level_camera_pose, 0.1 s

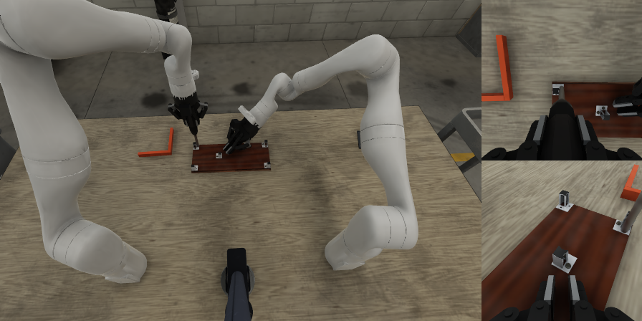R -44 774 568, -66 61 -43, -55 0 84, 13. L -176 639 590, 0 100 4, 100 0 6, 28. Camera 813, 0 84 55, 100 0 0
R489693392434561457445500584013 L456660397500600504600500506028

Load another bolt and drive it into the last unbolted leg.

R489694392434562457446500584013 L456658398499600504600500506000
